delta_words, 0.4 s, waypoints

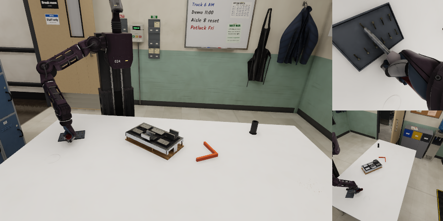R -569 661 986, -42 79 -44, 75 58 31, 0, tips 31 54 86, 16 28 62, 4 27 62, -7 23 60, -18 23 59. Base. Camera 671, 1 41 91, 100 -2 0

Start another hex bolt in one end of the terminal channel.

R left 5 away 1 tipnear 1 cw 1t498509494i501510481m500510483r499511481l498512480 B500500500
